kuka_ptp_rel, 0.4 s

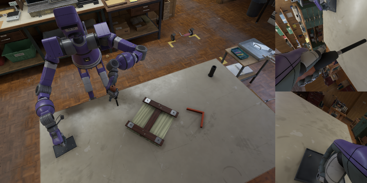R joints 66 38 -25 75 43 -61 14, 638 -311 23, 0 10 -100, 100 -2 0, 0, tips 18 39 106, 19 52 108, 7 45 64, -10 42 57. L joints 103 48 -65 118 30 -62 -25, 630 137 312, 86 37 -35, -35 93 11, 0, tips 65 -96 79, 22 -33 77, 6 -29 71, -11 -29 68. Torso joints 383. Base. Camera 1222 73 1119, -59 18 -79, 36 93 -5

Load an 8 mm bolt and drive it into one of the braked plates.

R: PTP_REL {A1 0.17, A2 0.11, A3 0.05, A4 0.34, A5 0.03, A6 -0.44, A7 0.16}
R: GRIP(0.3)
